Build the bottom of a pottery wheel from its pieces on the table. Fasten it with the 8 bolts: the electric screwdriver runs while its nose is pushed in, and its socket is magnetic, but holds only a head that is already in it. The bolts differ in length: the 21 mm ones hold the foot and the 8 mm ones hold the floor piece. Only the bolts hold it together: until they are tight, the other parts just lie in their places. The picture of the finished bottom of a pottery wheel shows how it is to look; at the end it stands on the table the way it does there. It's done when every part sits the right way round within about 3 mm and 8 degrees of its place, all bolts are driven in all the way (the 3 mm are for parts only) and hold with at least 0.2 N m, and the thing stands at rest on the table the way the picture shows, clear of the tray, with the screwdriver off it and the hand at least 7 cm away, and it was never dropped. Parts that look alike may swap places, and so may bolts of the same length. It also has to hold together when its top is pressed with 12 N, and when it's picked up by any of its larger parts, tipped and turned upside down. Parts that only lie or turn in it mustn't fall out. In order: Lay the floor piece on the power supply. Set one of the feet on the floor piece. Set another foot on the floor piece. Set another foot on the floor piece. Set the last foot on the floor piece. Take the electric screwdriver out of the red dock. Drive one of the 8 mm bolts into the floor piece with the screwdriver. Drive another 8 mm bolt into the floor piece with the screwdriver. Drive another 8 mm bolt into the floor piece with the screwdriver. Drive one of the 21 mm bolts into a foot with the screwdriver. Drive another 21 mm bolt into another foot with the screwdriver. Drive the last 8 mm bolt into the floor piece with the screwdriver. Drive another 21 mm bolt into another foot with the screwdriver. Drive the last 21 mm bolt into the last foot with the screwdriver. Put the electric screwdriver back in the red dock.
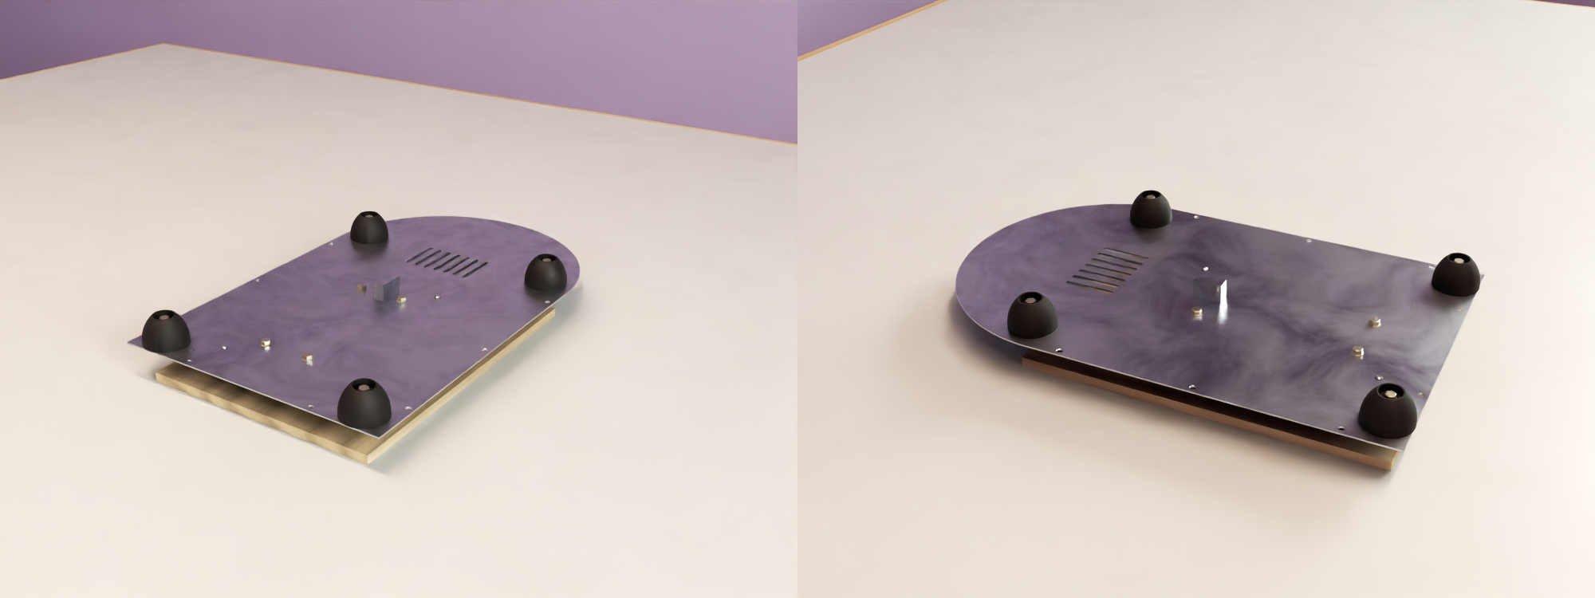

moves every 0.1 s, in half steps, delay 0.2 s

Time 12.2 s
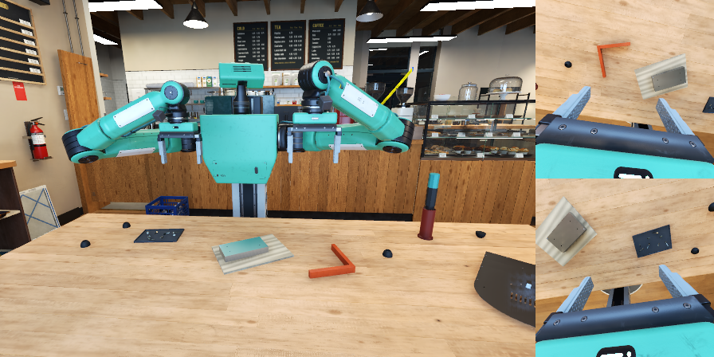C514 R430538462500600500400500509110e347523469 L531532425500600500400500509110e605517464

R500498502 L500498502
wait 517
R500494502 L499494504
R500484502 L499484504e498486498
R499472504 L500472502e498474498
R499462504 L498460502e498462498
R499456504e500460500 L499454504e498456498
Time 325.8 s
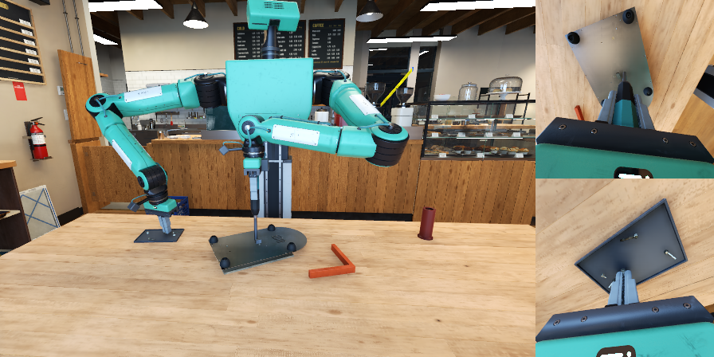C514 R407602471507599516408500539002e345492509 L490563445501600499508500600028e580519426

R537480469507564504500 L502464500e495474485
R543490462507572504500e510516459 L505462497e499454477
R548496457509578506500 L510466492497508505500
R550496457509578506500 L515474489493520513500
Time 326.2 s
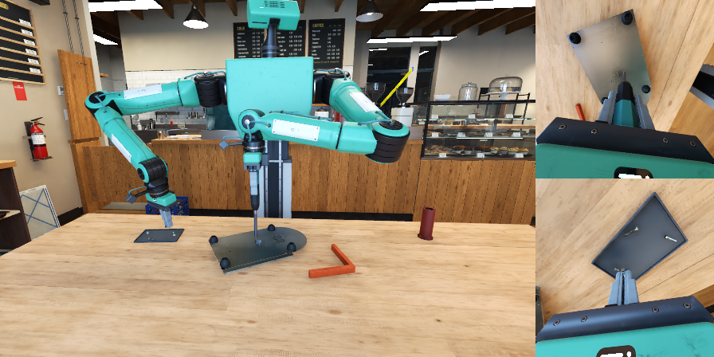C514 R412597467510598516422498562002e346492507 L490559446501600500508500600028e580516425

R551496459511578504500 L517486485492530519500e554482505
R549494459511578504500 L516494483489536522500
R548494457513578505500 L517500479485540523500e567508520
R548496457513578505500 L519506479483540523500
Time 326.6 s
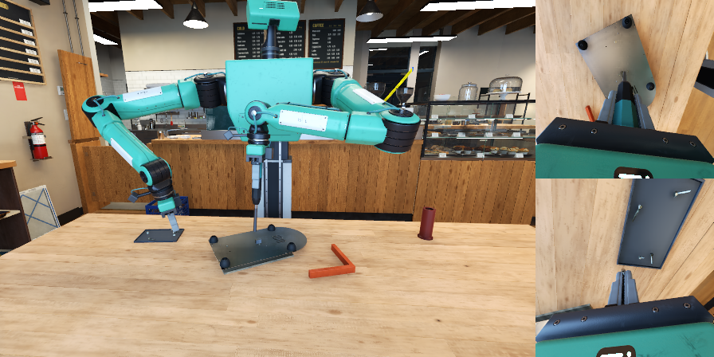C514 R423596456516597516474488596002e350497495 L493553443491599496524506597028e590509424

R550496457515578505500 L521506478483538523500
R550494457517576506500 L521506476481536523500
R549494459518576504500e525518456 L521508478479536522500
R550494457518578504500 L520506480477536522500
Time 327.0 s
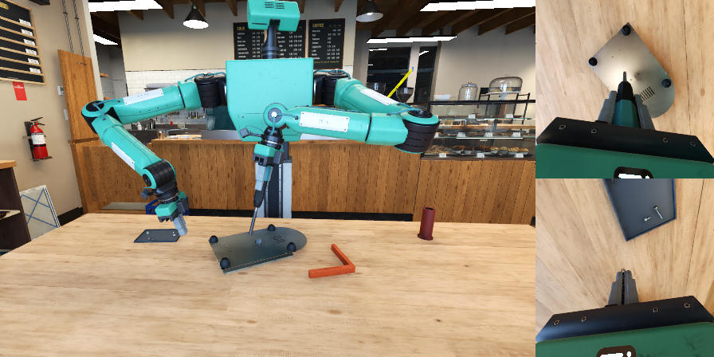C514 R431596448521596516523479595002e353501490 L496555438474596491545520587028e601511428

R552494457520576504500 L521506478476536520500
R552494457522576504500 L521506478474536519500
R552494457523576507500 L520506480472534519500
R550496457524576505500 L520504480470532518500
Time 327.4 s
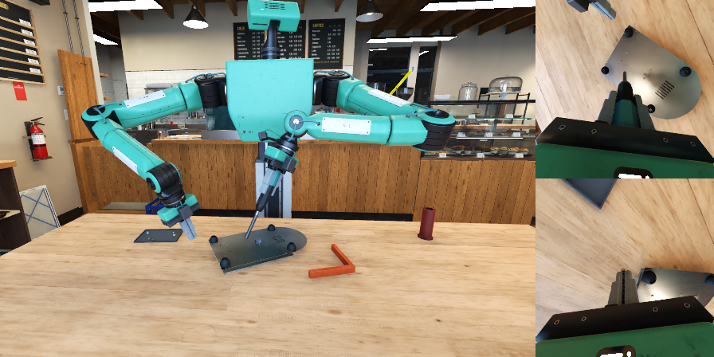C514 R443594438528595516573468560002e360506479 L500557432455588484563543565028e619511437

R550498457524574505500 L520504482472528517500
R548500457525574505500e536516462 L518506481474524515500
R548498457527574506500 L513504484477520512500
R546496456527574506500 L512502490482516509500
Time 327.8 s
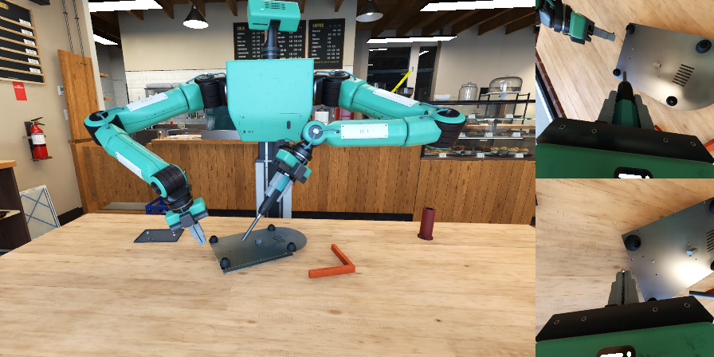C514 R452594430533593516592465515002e365510474 L504558429442579480568560542028e628510443

R545496458530574504500 L507502495489510506500
R547494459530574504500 L505498497493506505500
R548492457532572504500 L502496498495504503500
R548494457532572504500
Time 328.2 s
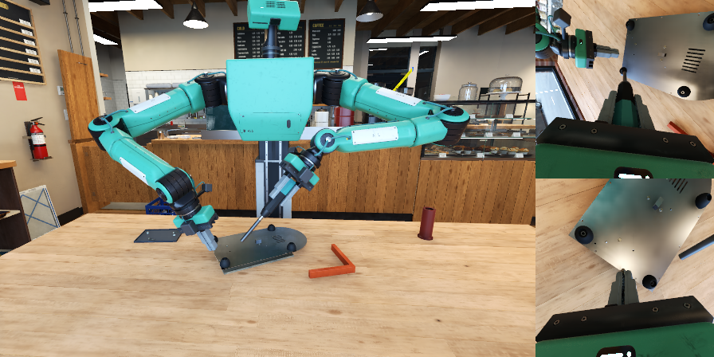C514 R463594419539591516584473452002e374514465 L506560426434572477567570525028e634508448

R549492461534572505500
R548490467534570505500
R543484478524550503500e530500471
R534480493512524502500
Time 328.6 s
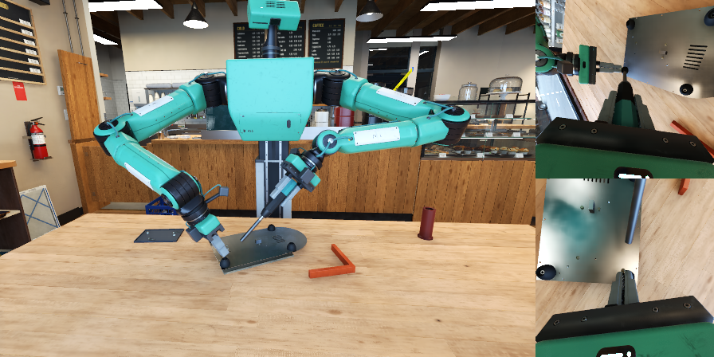C514 R472593411544588516554489416002e380517461 L506559425433571477567570523028e634508449

R522480500
R515486505500502500500
R507492504
hold
